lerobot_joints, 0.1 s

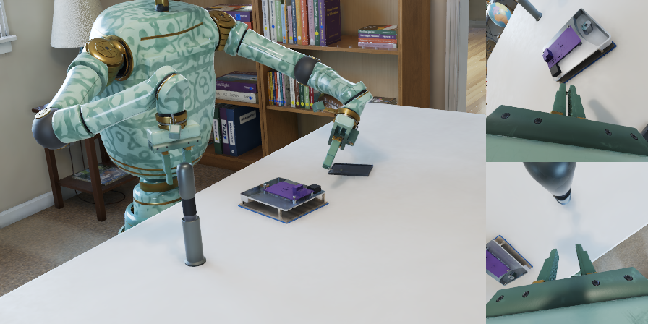R joints 60 64 -38 110 131 -139 119, 460 -373 924, -1 0 -100, -50 -87 0, 33. L joints 72 25 -66 67 125 -73 75, 599 39 839, 0 -75 -66, -50 57 -65, 6. Torso joints 255. Base. Camera 1507 -1424 1476, -59 73 -34, 79 61 -8
{"right_j1.pos": 59.8, "right_j2.pos": 63.7, "right_j3.pos": -38.1, "right_j4.pos": 109.9, "right_j5.pos": 130.8, "right_j6.pos": -138.6, "right_j7.pos": 119.2, "right_grip.pos": 30, "left_j1.pos": 71.8, "left_j2.pos": 24.6, "left_j3.pos": -66.2, "left_j4.pos": 66.6, "left_j5.pos": 125.0, "left_j6.pos": -73.3, "left_j7.pos": 75.3, "left_grip.pos": 6, "t1.pos": 255.2, "forward.pos": 0.0, "left.pos": 0.0, "turn_left.pos": 0.0}

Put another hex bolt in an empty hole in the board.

{"right_j1.pos": 59.8, "right_j2.pos": 63.7, "right_j3.pos": -38.1, "right_j4.pos": 109.9, "right_j5.pos": 130.8, "right_j6.pos": -138.6, "right_j7.pos": 119.2, "right_grip.pos": 30, "left_j1.pos": 70.5, "left_j2.pos": 21.1, "left_j3.pos": -65.0, "left_j4.pos": 61.9, "left_j5.pos": 130.7, "left_j6.pos": -69.6, "left_j7.pos": 86.3, "left_grip.pos": 3, "t1.pos": 255.2, "forward.pos": 0.0, "left.pos": 0.0, "turn_left.pos": 0.0}
